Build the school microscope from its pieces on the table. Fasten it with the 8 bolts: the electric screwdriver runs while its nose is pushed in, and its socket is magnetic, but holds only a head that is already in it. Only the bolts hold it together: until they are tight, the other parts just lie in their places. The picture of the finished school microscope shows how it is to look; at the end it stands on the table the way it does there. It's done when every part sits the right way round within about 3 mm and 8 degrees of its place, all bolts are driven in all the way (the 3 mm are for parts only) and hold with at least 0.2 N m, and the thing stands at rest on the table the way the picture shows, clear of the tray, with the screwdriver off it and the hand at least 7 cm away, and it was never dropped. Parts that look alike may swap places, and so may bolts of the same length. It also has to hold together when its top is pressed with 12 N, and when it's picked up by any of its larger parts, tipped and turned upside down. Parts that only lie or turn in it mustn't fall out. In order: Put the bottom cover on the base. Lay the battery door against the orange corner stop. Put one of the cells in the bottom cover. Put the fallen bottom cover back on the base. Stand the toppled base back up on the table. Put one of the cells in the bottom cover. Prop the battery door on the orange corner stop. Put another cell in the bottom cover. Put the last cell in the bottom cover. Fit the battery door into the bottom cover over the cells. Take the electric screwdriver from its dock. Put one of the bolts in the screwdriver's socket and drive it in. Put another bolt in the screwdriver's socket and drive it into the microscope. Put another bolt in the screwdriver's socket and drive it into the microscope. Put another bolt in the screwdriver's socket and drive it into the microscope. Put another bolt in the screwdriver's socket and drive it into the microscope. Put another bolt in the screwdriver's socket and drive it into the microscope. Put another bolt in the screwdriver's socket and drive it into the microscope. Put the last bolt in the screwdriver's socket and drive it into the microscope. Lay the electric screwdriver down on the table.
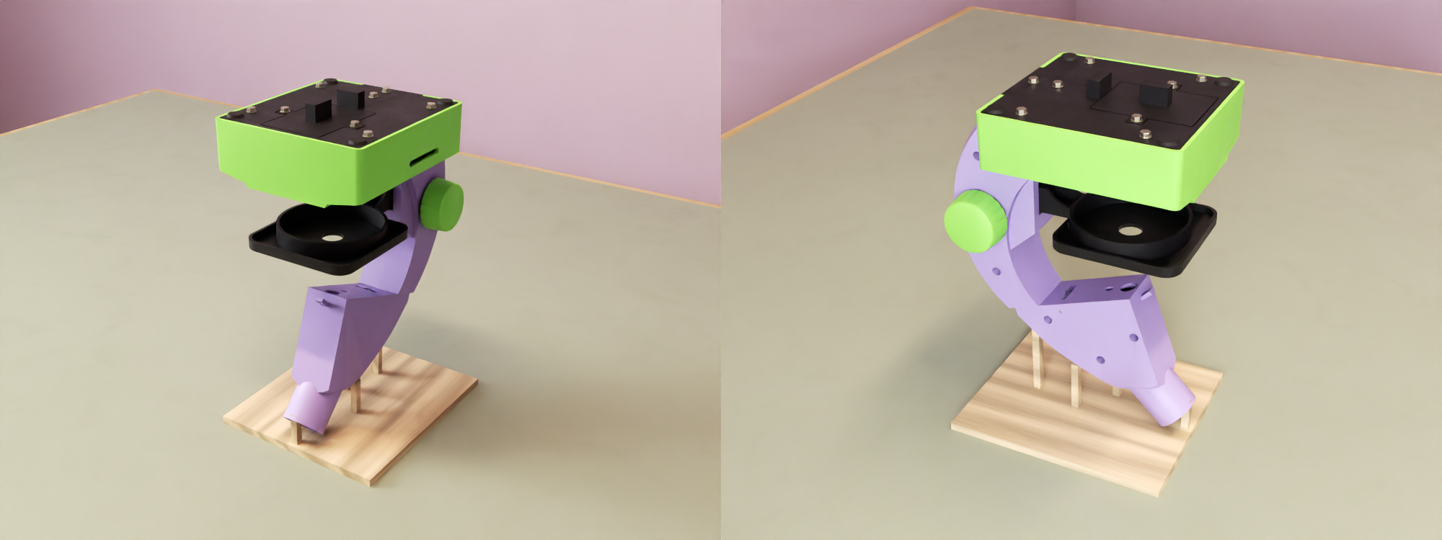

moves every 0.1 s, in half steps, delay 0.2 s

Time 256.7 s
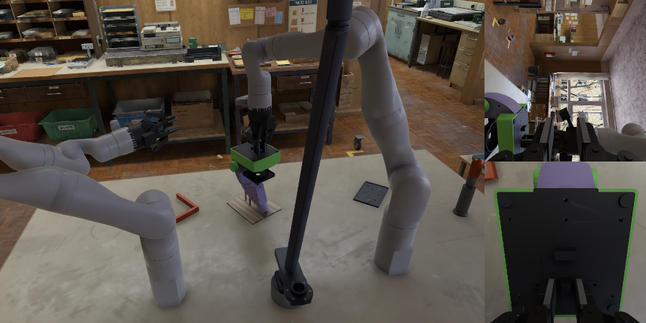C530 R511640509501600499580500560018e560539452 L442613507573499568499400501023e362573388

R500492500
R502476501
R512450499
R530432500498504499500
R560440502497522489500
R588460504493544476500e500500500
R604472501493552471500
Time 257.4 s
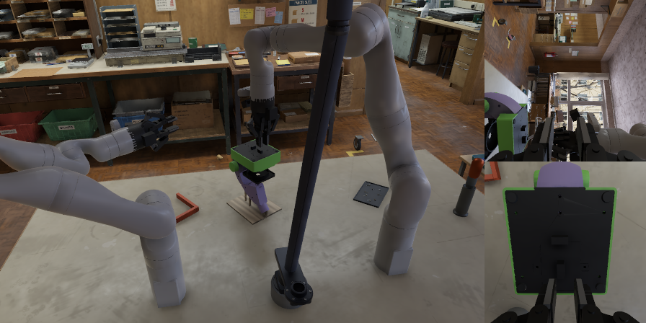C530 R515629509501600499582500557018e565537452 L442613507573499568499400501023e361573388

R607474498494548472500
R607476498496546473500
R609478499497546471500e497502501
R611484500501546469500
R611488500503544468500
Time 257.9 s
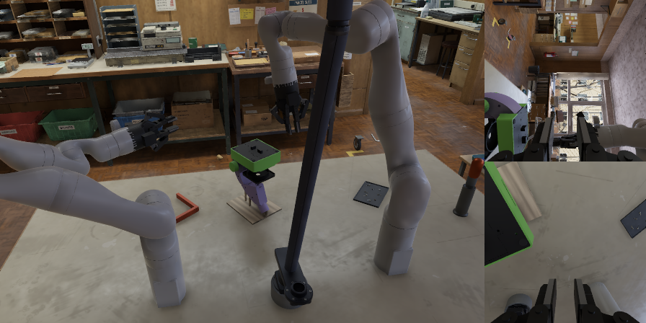C530 R543621509522597489596480517018e567536452 L442613507573499568499400501023e361573388

R612494498503544468500
R614498499506544467500
R611506500509542466500e483508507
R609512499510540464500
R610516497513538464500
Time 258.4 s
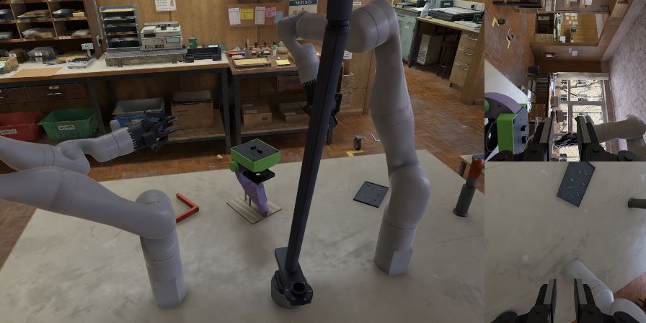C530 R573619509542589480586454477018e566536453 L442613507573499568499400501023e361573388

R612518498514538465500
R611520500517536464500
R610520502517536464500e454526527
R608526501518534462500
R609532499521532461540
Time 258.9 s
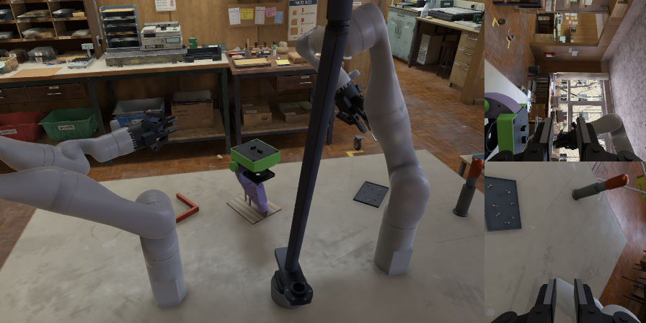C530 R602624509559576472554437444018e559540458 L442613507573499568499400501023e362573388

R606538500522530459540
R605542503523530460540
R601546502525526461540
R600548499526524459521
R596552499526522459500
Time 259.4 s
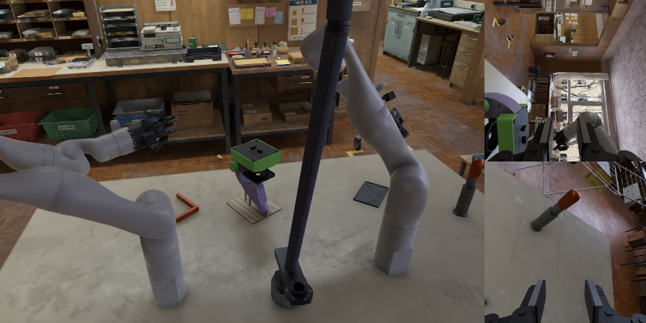C530 R631633510573558464511438422060e544555475 L442613507573500568499400501023e362573388

R593554500528520460500
R593556500529518459500
R590558500529516459500
R585558498530514461500
R580558495529512463500
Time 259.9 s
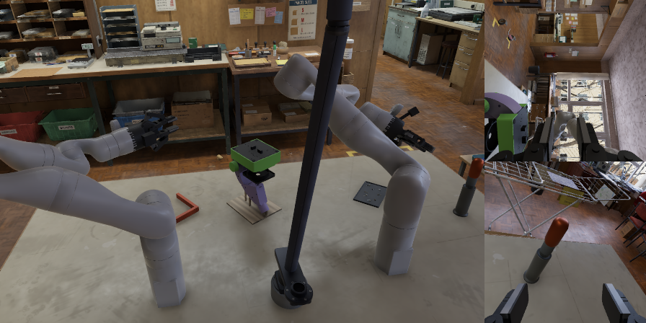C530 R656648509583538459474462411071e533586503 L442613507573500568499400501023e362573388

R569556489526508464500
R559552484523506469500
R540542485518504478500
R524530490512502486500
R510516498506500494500
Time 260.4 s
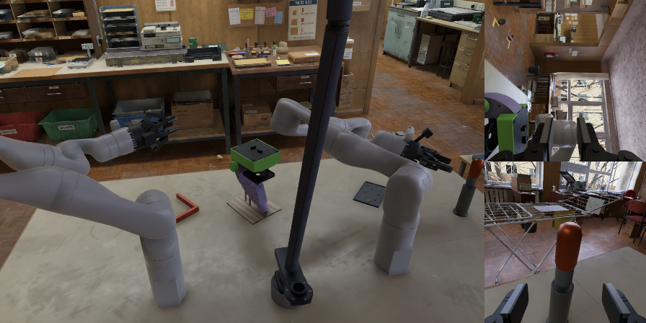C530 R675662507588520457458494410071e534622519 L442613507573500568499400501023e362573388

R504506497
hold
hold
hold
hold
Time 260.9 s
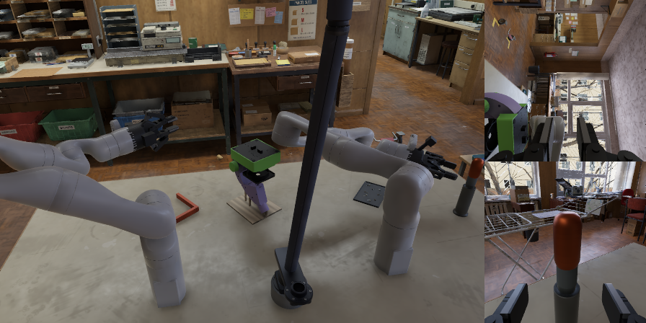C530 R677665506589517457457500410071e534626520 L442613507573499568499400501023e362573388

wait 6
R500500500500500500488
R506506497
R514512491500500500482
R527518483
R538520479
R542518477
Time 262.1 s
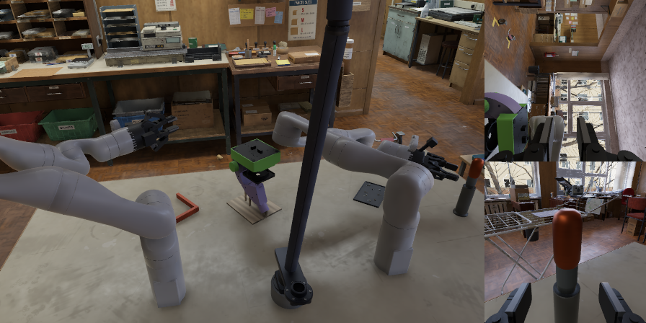C530 R679667505589518458457500410052e536629522 L442613507573499568499400501023e362573388

R539512478
R534508482
R527506487
R516504495
hold
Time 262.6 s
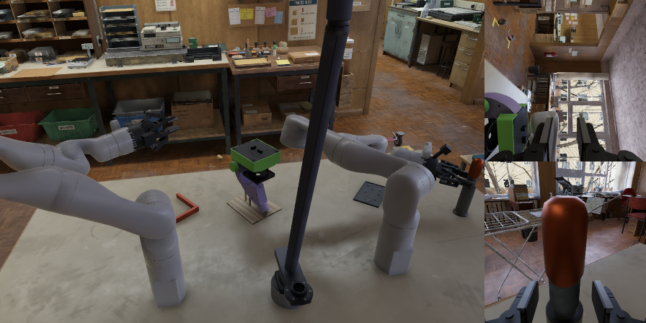C530 R689671499589518457457500410053e544633528 L442613507573499568499400501023e362573388

hold
R499500502501500498460
R500500500501500498460
R500500500500498500460
hold
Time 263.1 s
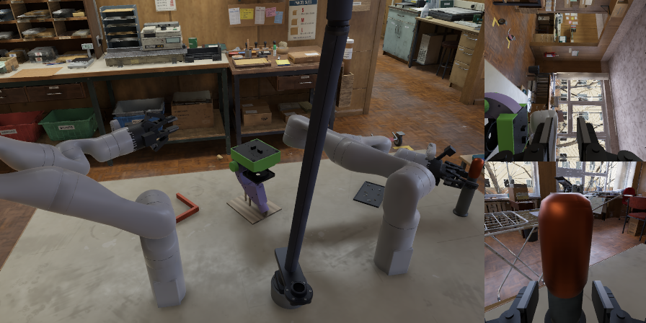C530 R691671499589517457457500410053e545634528 L442613507573499568499400501023e362573388

R499500502500500500463
hold
hold
hold
hold
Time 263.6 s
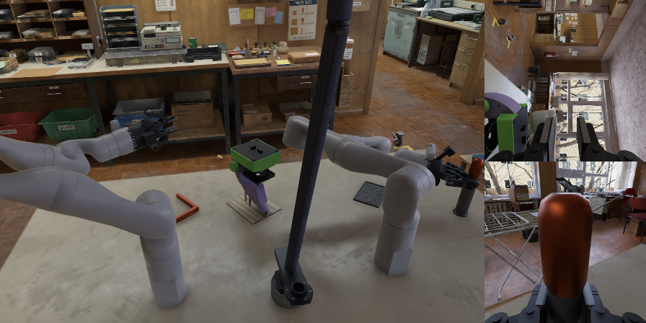C530 R691671499589517458457500410029e544634528 L442613507573499568499400501023e362573388

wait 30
R499494502 L506498501497500501540
R499482502 L519496503493502501540
R497456501 L538494505483504498540
R496430498 L562492506473506495535e543436534
R497420496 L583488506467508494500
R501422498 L588484508464508495500
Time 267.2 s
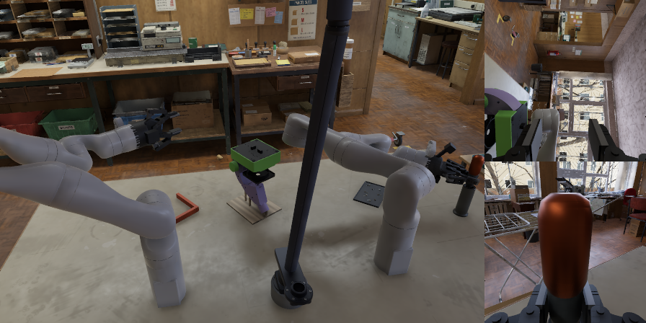C530 R691665499589517458457500410029e544627527 L447612508575505567498401510064e368564393

R503426499 L586484509465506497500e607404546
R501432498 L576486511467504498500
R501438498 L570488510470504497500
R500442500498500499500 L565488510474502498500
R493450501493500505500 L564488507474502498500
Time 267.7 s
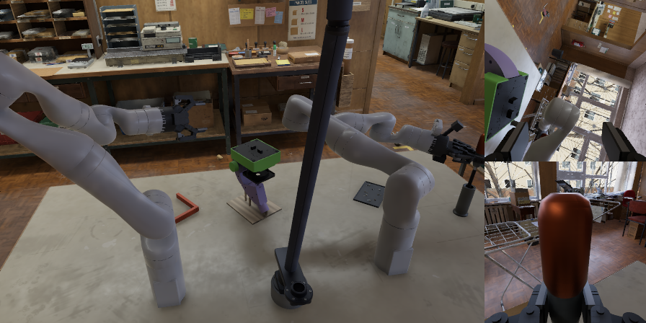C530 R691645499589518458457500410029e543612524 L470608510579523558496409541070e394541404

R483464502487502511500 L561488505474502498500
R477470506485502515500 L561488505475502500500
R474476507483502518500 L561488505475500500500
R473486504482500522500 L560488507475500500500
R470494505479500523500 L559490509475500500500
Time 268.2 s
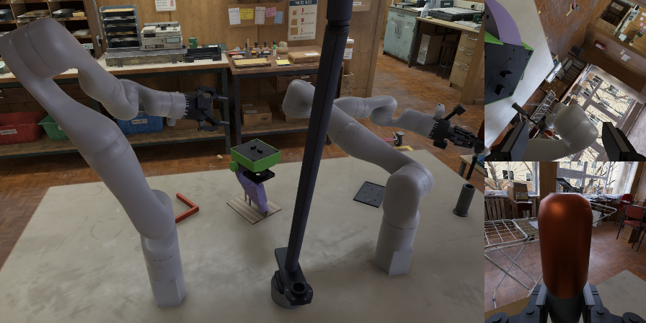C530 R687634499587522456457488410029e543595518 L487605512580536549496422563070e416532409

R469498506479500523500 L561490510475500500500
R469498506481500524500 L560492507475498500500
R470498505482500525500 L555490507477498501500
R470498505481500526500 L556492505477498501500
R472498506481498526500 L558490506476498503500
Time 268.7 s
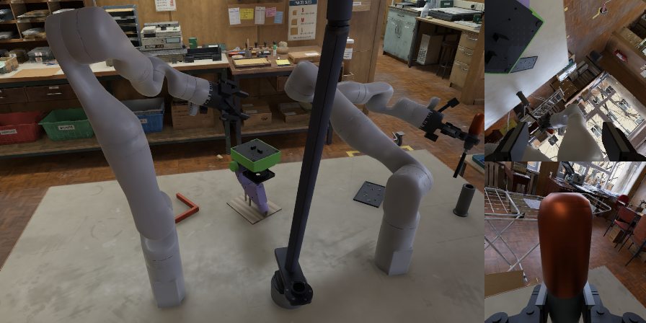C530 R678633501581532451463463415029e546579510 L503603514579547540495440580070e432529414

R470498505482498525500 L559490509474496502500
R469500506481496526500 L558488510474496502500
R469500506481496526500 L561488510473496504500
R466500505482496529500 L565486510473496504500e620516525
R460500506480494533500 L570488508470494505500e639528528
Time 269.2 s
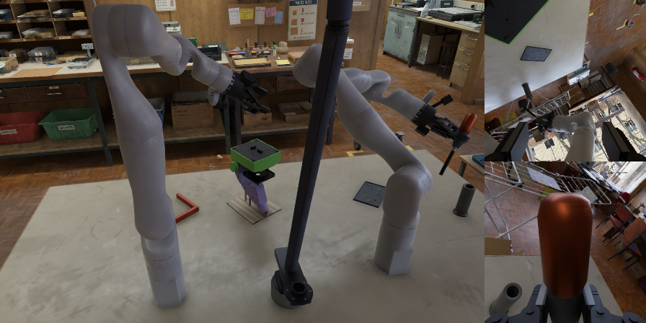C530 R670632502573542447478441422029e552567504 L519600516576557530494460592070e454529419

R456498506479494536500 L575488508468494505500e641540537
R451498508478492541500 L576504511464492508500e639552549
R448498509477488547500 L573522512463492510500e629562560
R445496509478486550500 L553532508471494507500
R445496509478486550500 L526530507483496502500
